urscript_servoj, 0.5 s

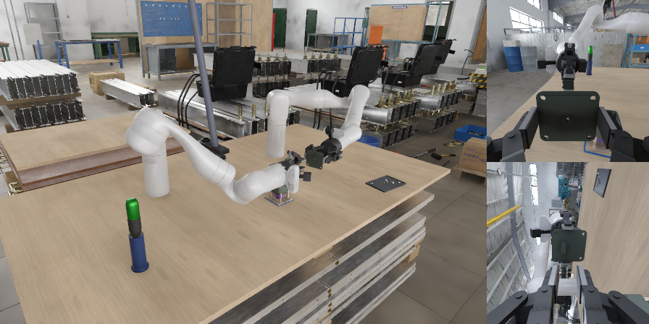R joints -24 78 -53 94 -43 49 50, 489 18 170, -21 97 -8, 8 -7 -99, 22. L joints -60 91 -65 119 -34 25 142, 467 137 163, 20 -98 -4, -98 -20 -1, 68. Camera 1218 -856 645, -71 59 -38, 64 77 1
servoj([-0.4260, 1.3597, -0.9289, 1.6326, -0.7445, 0.8616, 0.8674]) # right
rq_move(189) # right
servoj([-1.0404, 1.5799, -1.1279, 2.0735, -0.5997, 0.4402, 2.4755]) # left
rq_move(52) # left

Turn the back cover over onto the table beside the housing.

servoj([-0.3739, 1.4431, -0.9629, 1.6073, -0.7979, 0.8505, 0.8731]) # right
servoj([-1.0163, 1.6485, -1.1587, 2.0729, -0.6100, 0.3975, 2.4977]) # left
rq_move(81) # left
